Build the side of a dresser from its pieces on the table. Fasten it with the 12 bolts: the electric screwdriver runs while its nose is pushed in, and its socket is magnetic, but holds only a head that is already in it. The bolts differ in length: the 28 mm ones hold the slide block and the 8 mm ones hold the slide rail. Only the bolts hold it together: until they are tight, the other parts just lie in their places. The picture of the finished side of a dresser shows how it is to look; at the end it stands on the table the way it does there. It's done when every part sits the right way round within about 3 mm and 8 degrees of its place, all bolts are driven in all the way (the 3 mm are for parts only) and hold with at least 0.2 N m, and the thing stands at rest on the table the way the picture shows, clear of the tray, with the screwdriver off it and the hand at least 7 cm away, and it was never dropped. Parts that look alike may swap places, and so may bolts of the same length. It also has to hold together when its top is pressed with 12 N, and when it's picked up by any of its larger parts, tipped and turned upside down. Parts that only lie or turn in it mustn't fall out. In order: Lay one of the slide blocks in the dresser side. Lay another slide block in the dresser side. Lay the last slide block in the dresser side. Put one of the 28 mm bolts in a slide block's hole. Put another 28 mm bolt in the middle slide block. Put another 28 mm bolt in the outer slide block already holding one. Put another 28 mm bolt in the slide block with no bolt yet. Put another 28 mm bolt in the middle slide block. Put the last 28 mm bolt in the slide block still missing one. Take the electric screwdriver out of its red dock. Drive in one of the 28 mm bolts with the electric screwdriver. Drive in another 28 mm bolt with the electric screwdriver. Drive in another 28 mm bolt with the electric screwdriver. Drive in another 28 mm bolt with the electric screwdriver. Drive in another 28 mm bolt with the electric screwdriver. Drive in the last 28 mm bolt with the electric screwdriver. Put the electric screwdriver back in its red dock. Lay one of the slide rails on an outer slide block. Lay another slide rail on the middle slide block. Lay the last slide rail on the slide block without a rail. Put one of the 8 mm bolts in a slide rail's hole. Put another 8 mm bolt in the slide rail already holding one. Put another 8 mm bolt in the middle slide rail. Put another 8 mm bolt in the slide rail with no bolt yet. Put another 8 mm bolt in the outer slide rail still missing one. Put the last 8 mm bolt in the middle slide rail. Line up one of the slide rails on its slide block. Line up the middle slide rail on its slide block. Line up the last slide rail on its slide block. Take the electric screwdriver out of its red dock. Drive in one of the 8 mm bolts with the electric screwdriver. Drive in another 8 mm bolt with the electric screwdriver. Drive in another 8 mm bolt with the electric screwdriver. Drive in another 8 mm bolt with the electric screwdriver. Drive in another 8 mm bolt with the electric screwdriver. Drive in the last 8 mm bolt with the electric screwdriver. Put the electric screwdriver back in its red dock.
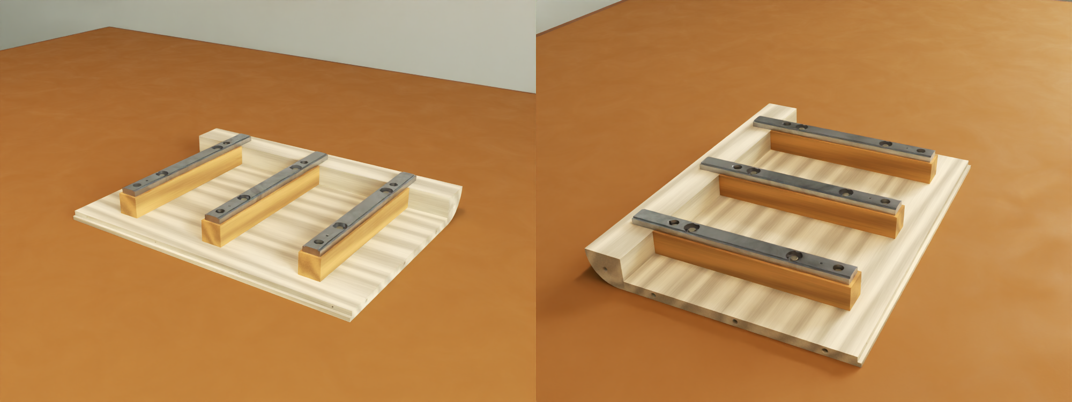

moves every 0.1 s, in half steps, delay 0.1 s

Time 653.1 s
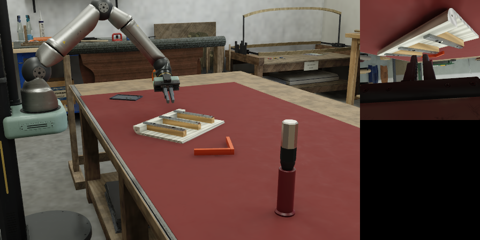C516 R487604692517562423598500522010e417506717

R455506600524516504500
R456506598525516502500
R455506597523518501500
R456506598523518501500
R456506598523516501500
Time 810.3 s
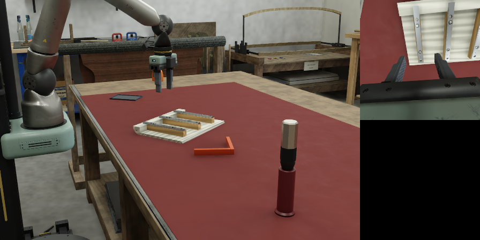C516 R485578632500600503555498583056e407478618

R503494499
hold
hold
hold
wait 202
R501498498500502500500
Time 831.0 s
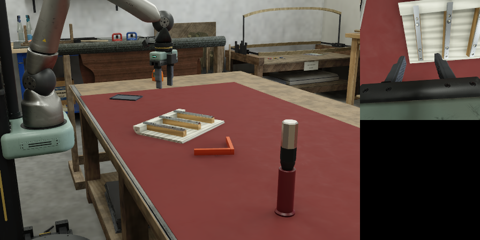C516 R485576632500600503555498583056e407478618

R503494495500506500500
R508488488502512501500
R512484482501516503500
R517482475501522503500
R522480471502530501500
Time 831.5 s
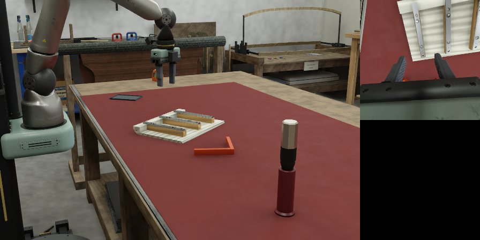C516 R488573628498600503565499576056e408478617

R525480466503534502500
R528484466503534502500
R528488466503534502500
R525490466503534502500
R525494466502532501500
